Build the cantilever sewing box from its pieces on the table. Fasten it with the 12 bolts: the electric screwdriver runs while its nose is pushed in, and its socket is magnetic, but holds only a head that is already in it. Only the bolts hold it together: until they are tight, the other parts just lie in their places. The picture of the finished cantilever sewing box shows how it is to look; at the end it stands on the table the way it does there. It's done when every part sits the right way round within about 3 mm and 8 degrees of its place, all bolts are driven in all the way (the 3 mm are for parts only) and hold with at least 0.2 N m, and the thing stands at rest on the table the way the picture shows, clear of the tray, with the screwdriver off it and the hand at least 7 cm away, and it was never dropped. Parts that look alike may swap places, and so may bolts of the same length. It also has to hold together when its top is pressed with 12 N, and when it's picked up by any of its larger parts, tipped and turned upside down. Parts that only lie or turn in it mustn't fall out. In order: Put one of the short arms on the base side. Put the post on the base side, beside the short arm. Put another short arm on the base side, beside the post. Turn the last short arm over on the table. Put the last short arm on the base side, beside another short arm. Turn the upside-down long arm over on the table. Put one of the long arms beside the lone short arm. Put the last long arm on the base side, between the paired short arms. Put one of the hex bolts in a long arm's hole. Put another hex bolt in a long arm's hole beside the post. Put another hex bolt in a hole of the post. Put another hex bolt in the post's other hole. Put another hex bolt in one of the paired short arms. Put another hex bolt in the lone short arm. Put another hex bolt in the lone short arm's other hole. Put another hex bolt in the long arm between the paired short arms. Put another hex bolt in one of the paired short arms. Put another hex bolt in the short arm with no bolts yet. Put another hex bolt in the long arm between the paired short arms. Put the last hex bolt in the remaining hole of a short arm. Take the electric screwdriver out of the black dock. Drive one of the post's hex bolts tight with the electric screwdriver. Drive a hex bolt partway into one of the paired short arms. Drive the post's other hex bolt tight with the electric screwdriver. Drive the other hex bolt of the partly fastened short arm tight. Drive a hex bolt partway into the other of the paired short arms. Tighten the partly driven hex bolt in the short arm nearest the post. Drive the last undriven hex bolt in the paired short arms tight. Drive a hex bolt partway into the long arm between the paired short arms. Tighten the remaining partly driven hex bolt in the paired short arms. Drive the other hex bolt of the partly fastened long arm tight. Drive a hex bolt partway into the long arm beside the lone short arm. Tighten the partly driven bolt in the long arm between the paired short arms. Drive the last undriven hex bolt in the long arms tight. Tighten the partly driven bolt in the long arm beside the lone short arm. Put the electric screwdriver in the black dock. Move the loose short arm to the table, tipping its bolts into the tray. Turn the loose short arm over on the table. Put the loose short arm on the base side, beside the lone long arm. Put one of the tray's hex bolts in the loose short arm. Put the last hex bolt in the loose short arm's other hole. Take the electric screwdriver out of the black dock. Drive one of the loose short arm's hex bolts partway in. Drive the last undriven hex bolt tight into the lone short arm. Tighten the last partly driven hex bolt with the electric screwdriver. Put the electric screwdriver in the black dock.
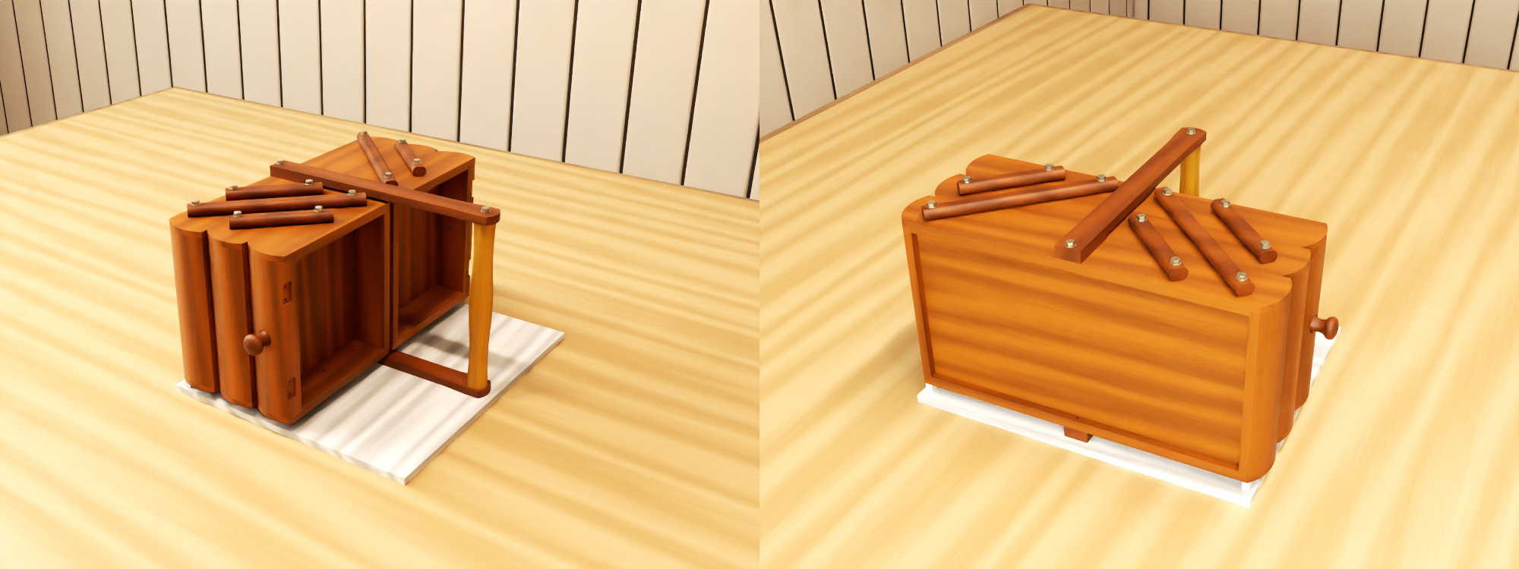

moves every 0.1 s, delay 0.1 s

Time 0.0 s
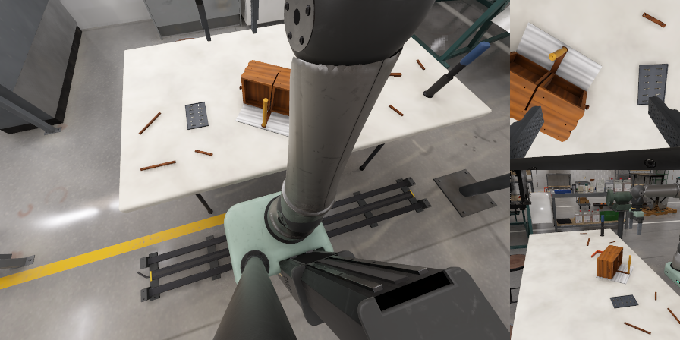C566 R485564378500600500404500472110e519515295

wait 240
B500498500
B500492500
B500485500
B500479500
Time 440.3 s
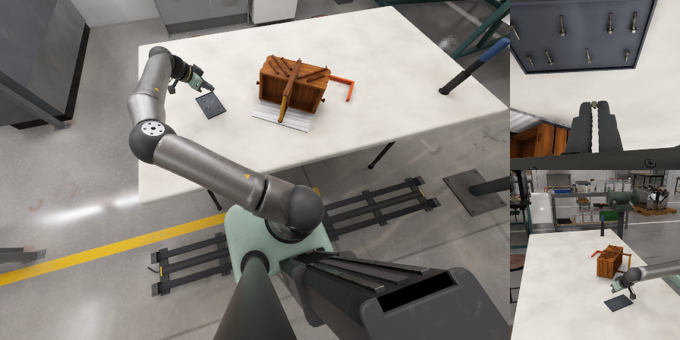C566 R454634413549582531446500584006e445578306

R532473483493514513500e516465503
R534476482493515513500
R535478482493515514500
R536479483494515515500
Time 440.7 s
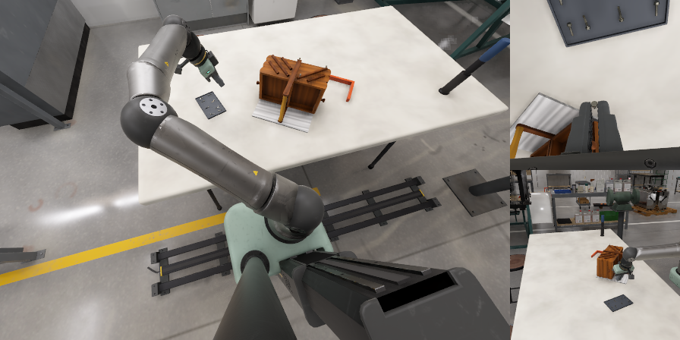C566 R469623405535593513465500594006e452562307

R537481483496516515500
R537482483496516515500
R536484483497516516500e524471501
R537485483498516517500
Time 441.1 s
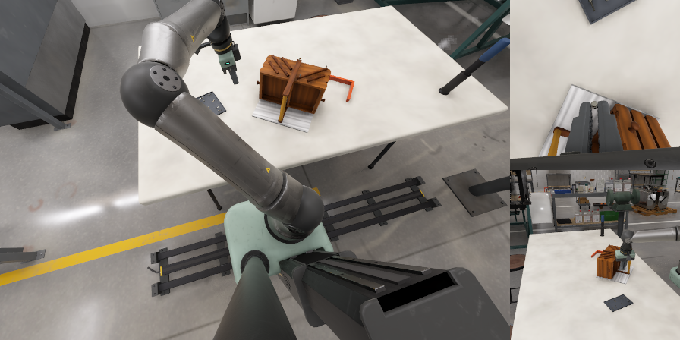C566 R485615398514599502489500599006e463548308

R536486483499516517500
R536486484500516516500
R537486484502516516500
R537486485503516517500e530476494
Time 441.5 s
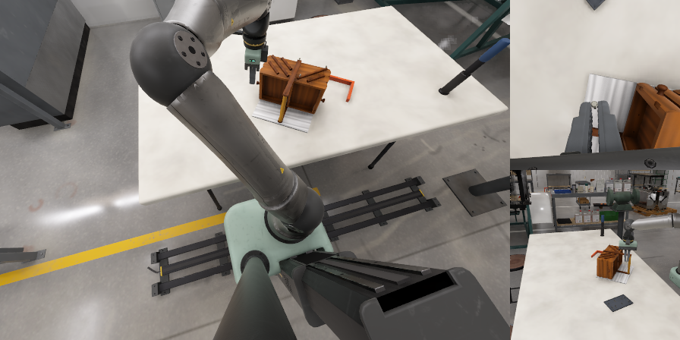C566 R501609391489599502514500599006e477535306

R538488486503517517500
R538491486504517516500
R536492486505516515500
R534494488506515514500
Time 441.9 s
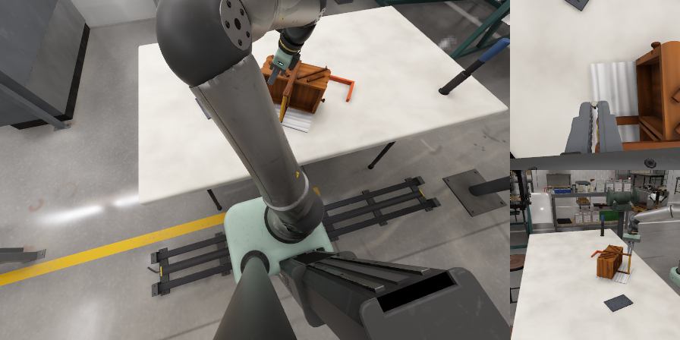C566 R518605384466593514539500592006e491526303

R531497490506513512500
R528500491506511510500
R522504493505509508500
R517507494504507506500
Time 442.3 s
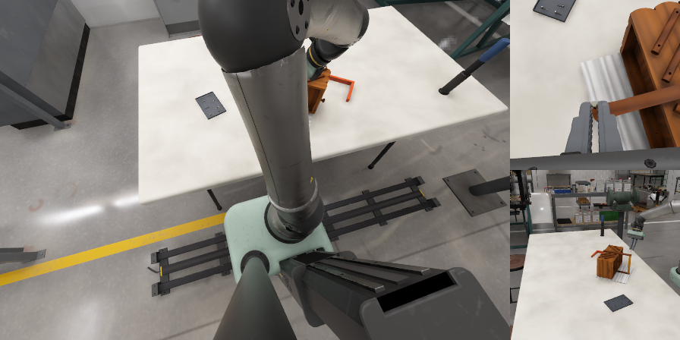C566 R531605380454584530555500583006e502520300

R510509496502505503500
R505509498
R501506500
R501503500500500500500
